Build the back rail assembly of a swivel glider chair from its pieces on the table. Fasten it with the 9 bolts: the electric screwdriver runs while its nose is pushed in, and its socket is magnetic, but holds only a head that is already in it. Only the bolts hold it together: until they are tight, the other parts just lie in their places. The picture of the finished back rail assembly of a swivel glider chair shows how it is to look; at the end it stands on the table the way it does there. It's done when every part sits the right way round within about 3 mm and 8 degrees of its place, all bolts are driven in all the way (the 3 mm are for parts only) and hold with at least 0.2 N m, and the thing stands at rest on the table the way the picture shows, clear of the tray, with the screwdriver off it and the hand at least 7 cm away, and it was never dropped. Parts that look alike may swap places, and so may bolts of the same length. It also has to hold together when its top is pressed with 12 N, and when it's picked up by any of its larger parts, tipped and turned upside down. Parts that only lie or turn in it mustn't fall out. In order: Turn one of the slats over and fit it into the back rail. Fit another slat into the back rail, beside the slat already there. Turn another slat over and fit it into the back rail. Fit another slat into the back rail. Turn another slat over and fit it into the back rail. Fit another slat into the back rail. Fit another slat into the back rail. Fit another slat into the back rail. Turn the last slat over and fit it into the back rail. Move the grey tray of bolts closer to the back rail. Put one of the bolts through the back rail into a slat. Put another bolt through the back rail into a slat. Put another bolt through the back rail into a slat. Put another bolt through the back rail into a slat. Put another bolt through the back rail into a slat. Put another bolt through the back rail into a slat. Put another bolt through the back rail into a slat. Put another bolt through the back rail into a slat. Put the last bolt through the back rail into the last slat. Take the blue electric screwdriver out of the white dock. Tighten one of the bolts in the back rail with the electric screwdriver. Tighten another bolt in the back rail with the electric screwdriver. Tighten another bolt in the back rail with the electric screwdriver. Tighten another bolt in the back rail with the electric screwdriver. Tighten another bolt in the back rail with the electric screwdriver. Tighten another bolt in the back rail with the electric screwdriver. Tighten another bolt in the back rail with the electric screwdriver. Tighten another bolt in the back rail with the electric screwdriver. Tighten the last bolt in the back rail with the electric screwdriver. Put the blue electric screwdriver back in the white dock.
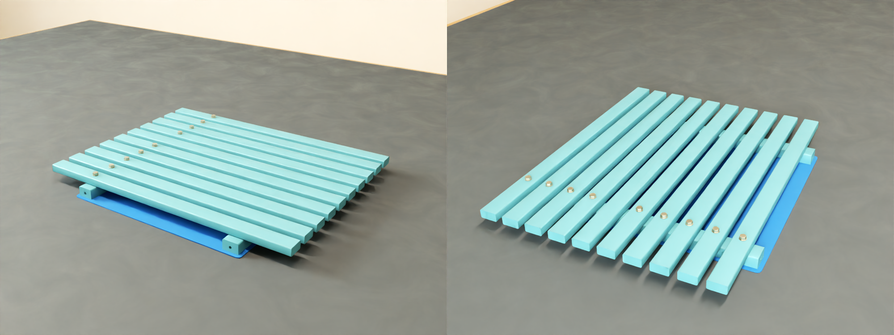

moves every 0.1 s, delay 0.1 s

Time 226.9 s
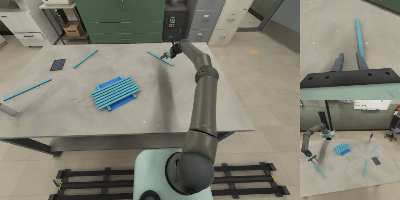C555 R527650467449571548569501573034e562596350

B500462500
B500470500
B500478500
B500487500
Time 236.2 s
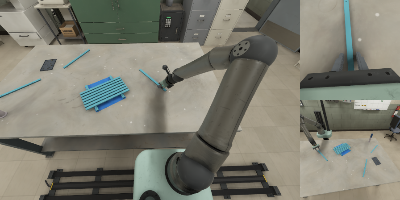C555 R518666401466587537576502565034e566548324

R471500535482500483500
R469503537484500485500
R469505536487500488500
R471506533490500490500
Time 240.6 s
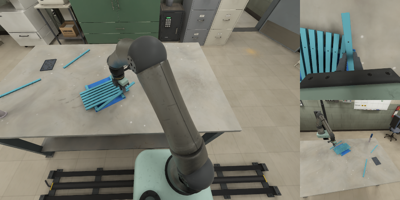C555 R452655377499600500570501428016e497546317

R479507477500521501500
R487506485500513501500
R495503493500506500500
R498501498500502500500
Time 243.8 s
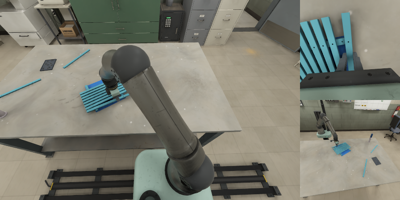C555 R444664369500600501546501411016e487549312

R500504500
R499504500
hold
hold
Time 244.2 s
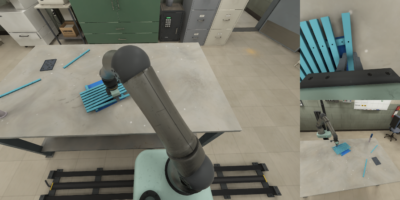C555 R444665369500600501546501411016e487549313

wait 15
R499501500
R499500500501501499515
R499499500501501499514
hold
R501499501500500500500
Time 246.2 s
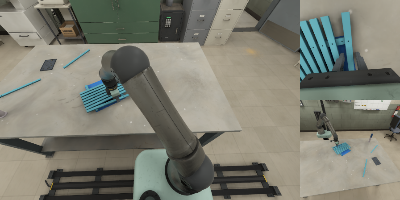C555 R443665369500600501545501411030e487549312

hold
R500499500503499502500
R500499500507497504500
R500497500511495507500
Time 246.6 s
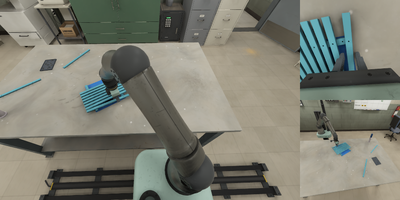C555 R444664369499600503546503411030e487548311

R500496501514495510500
R499496501512495509500
R498497502509496507500
R497499504505498504500
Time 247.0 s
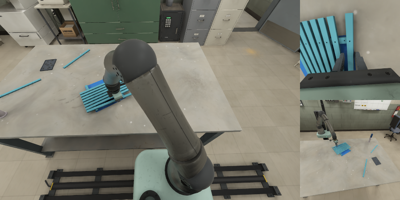C555 R443663370486597520551524417030e491542307

R497500505
R496501507
R496500507
R497500505
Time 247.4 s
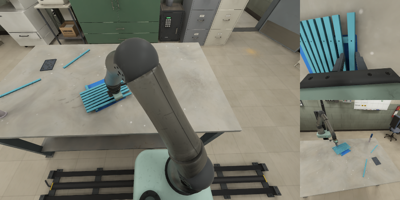C555 R442662372483596524551529419030e491542307

R498501503
hold
hold
R501500499
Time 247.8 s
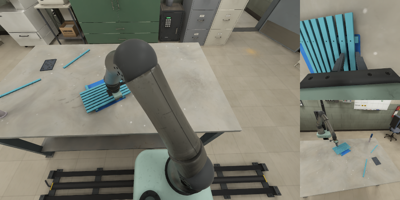C555 R441663373483596524551529419030e491543308

hold
R501500499
hold
hold
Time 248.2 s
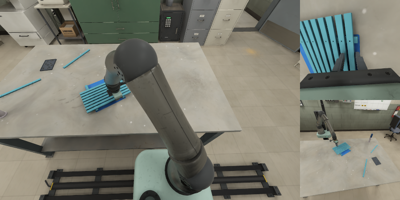C555 R441663373483596524551529419030e491543307

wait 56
R500499500
R500494500
R501489501501499500504
R503483504502495498500
R505480508503489495500
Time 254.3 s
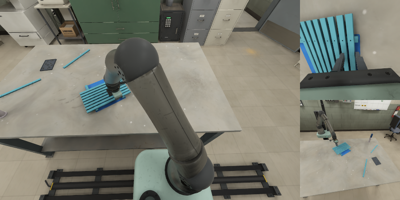C555 R442660373483595524552530420030e492541306

R509482514505482492500
R512487520506476489500e511498507
R515490523507473488500
R517491524507472487500
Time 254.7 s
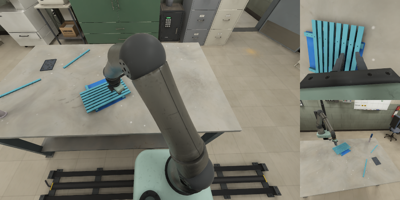C555 R445653378487595527573527438034e496539307

R517491523506472486500
R517491523506472486500
R517492524505472486500
R516493525505472486500
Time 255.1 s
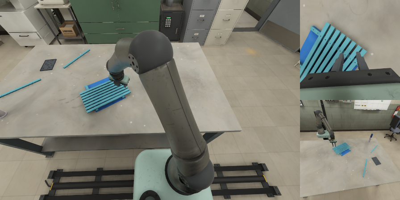C555 R453649388494595532596514477034e500539310

R517495525504473485500
R517495525504473484500
R517496525504473484500
R516496525503473484500
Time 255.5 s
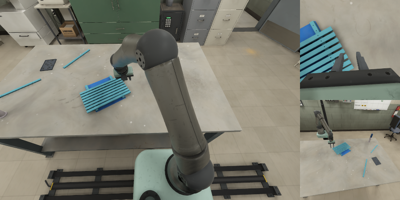C555 R461647399501593537598491520034e503541315

R516496525502473483500
R517498525502473483500
R516498525502473483500
R517498525501474482500
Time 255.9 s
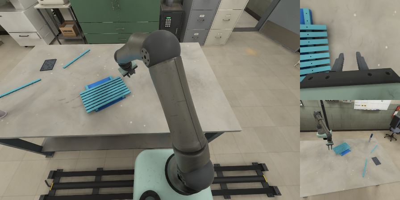C555 R468645409508590542576468556034e506544320

R517499525501474482500
R516499524501474482500
R517499524500475481500
R516500523499475480500
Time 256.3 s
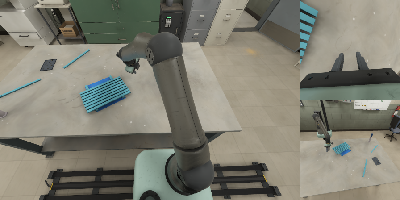C555 R476645420514587548537451579034e509548326

R516501524499475480500
R516502525499475480500
R517503526498476480500
R516503525498476479500
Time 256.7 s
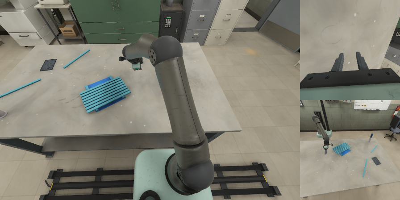C555 R484645431521582553489449585034e511553331

R516503525497476479500
R516503525497477479500
R517504525497477478500
R515505524496478478500
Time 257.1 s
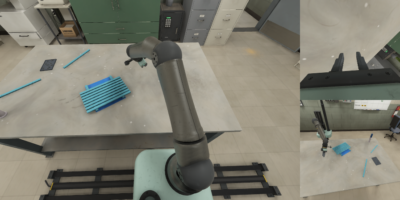C555 R492646443527577557445463575034e513560337

R515507523496479478500
R515508521496480480500
R512506516497485485500
R507504511498490490500
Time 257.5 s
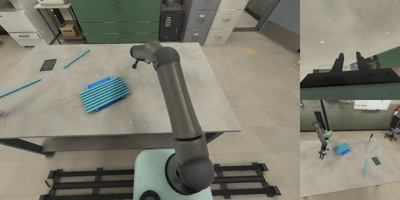C555 R499649453532572562416491554034e515568342

R502502505499495495500
R501500501500499498500
R500500500
hold
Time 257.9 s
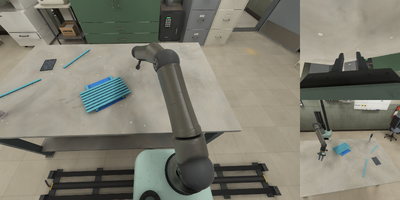C555 R501649456533570563411501546034e515571344

hold
B500501500
B500505500
B500510500
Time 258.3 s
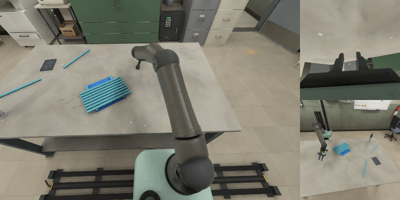C555 R501650456533570563411501546034e515571344

B500517500
B500523500
B500529500
B500535501
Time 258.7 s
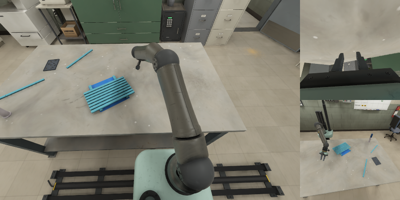C555 R501650456533570563411500546034e514571344

B499541501
B499545500
B500550500
B500554501
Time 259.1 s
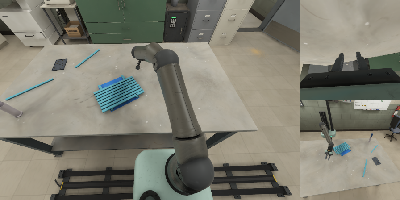C555 R501649456533570563411500546034e517571344

B499558501
B499562500
B500565500
B500567501
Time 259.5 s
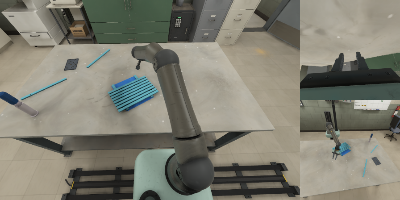C555 R501649456533570563411501546034e518571344

B499569501
B499571501
B500572500
B500573500
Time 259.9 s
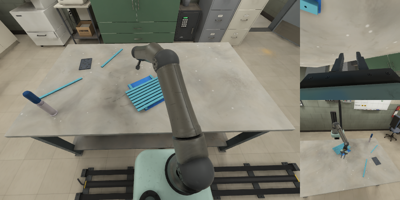C555 R501649456533570563411501546034e518571344

B499573501
B499572501
B500571501
B500569501
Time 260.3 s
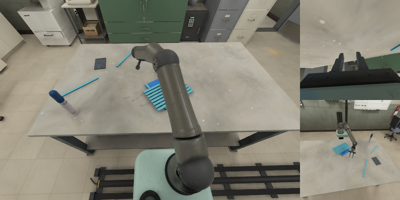C555 R501649456533570563411501546034e518571344

B500566500
B500564500
B500561501
B500557501
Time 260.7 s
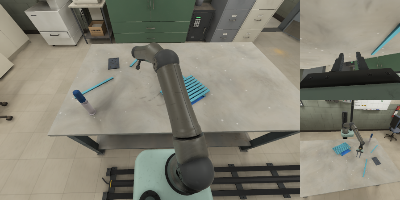C555 R501650456533570563411501546034e518571344

B500553500
B500549500
B500544500
B500538501
